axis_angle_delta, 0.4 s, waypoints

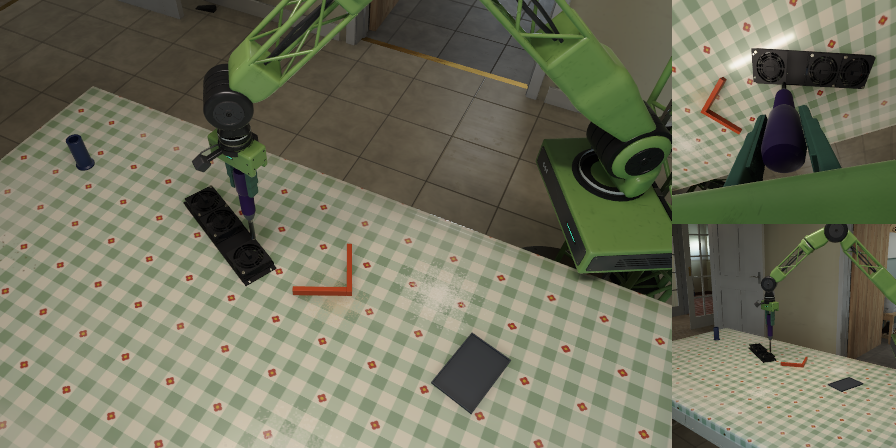R 903 80 201, 0 0 -100, 78 -63 0, 37. Base. Camera 755 890 1084, -3 -62 -78, -100 5 0

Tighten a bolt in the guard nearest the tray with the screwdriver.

position: 0.0 0.1 -0.2; rotation: 0.63 0.76 -0.13 0.1; gripper: 2.8
base: 0.0 0.0 0.0
